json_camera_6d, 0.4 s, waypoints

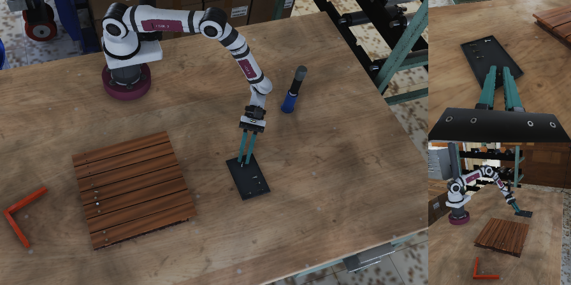R 96 55 1376, -23 97 0, -97 -23 5, 13. Camera 1210, 8 -52 -85
{"arm": {"position": [0.096, 0.055, 1.376], "rotation": [-0.047, -0.009, -0.999, -0.971, -0.233, 0.048], "gripper": 0.013}}

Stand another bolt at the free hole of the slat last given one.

{"arm": {"position": [0.096, 0.058, 1.380], "rotation": [-0.046, -0.008, -0.999, -0.972, -0.231, 0.047], "gripper": 0.013}}
